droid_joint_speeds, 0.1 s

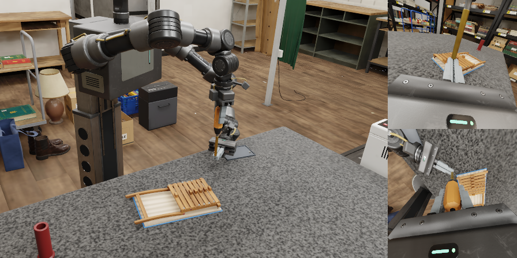R joints 114 0 -114 83 -71 27 -59, 542 -38 274, -2 -3 -100, 78 -62 0, 31. L joints 54 25 -103 77 21 29 -119, 540 -31 102, 17 -98 0, -98 -17 0, 1. Torso joints 744. Base. Camera 1051 -1158 829, -43 79 -44, 86 50 5

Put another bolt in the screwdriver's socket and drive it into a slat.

[0.00, 0.00, 0.00, 0.00, 0.00, 0.00, 0.00, 1.00, 0.02, 0.01, -0.03, 0.04, -0.03, -0.06, -0.01, 0.85, 0.000, 0.000, 0.000, 0.00]
